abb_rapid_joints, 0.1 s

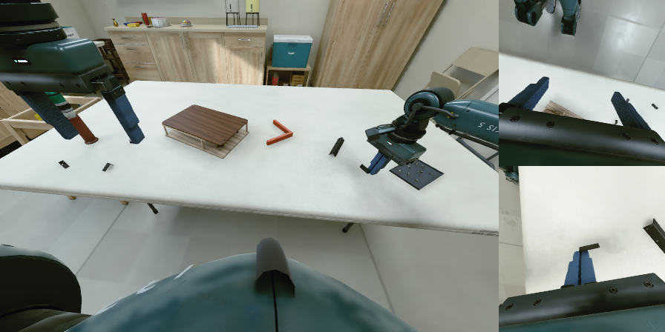R joints 94 57 -96 89 -86 86 -83, 500 -332 59, 1 4 -100, 91 42 2, 2. L joints -5 128 33 120 -45 90 -137, 314 273 273, 0 0 -100, 0 100 0, 110. Torso joints 255. Base. Head 6 45. Camera 110 8 426, 70 7 -71, 10 -99 0
T_ROB_R: MoveAbsJ [93.5,57.5,-95.6,89.3,-86.5,86.2,-82.9], vmax, fine, tool0;
T_ROB_R: g_MoveTo 1.7;
T_ROB_L: MoveAbsJ [-5.1,127.8,32.7,119.8,-45.3,90.0,-137.2], vmax, fine, tool0;
T_ROB_L: g_MoveTo 110.0;
Set_torso [255.4];
Set_base [0.0,0.0,0.0];
Set_head [6.0,44.9];

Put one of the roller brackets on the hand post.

T_ROB_R: MoveAbsJ [93.5,55.7,-93.1,91.6,-83.2,85.9,-84.8], vmax, fine, tool0;
T_ROB_R: g_MoveTo 2.6;
Set_head [6.2,45.1];
